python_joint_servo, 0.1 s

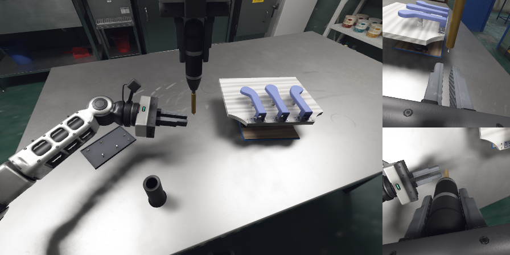R joints 113 15 -92 78 111 -99 66, 461 -35 1061, 0 -1 -100, -4 -100 1, 37. L joints 40 32 -49 88 119 -54 104, 458 -5 878, -1 -98 -22, -100 2 -3, 11. Torso joints 350. Base. Head -4 48. Camera 119 -5 1222, 67 -5 -74, -7 -100 0
right.servo_j([1.978, 0.266, -1.604, 1.360, 1.941, -1.724, 1.148])
right.gripper.move(0.037)
left.servo_j([0.693, 0.558, -0.862, 1.540, 2.085, -0.943, 1.812])
left.gripper.move(0.011)
torso.move(0.350)
base.move(0.000, 0.000, 0.000)
head.move(-0.071, 0.838)

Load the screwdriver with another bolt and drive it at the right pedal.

right.servo_j([1.996, 0.332, -1.589, 1.381, 1.946, -1.762, 1.115])
right.gripper.move(0.027)
left.servo_j([0.713, 0.582, -0.847, 1.566, 2.045, -1.009, 1.665])
head.move(-0.073, 0.838)
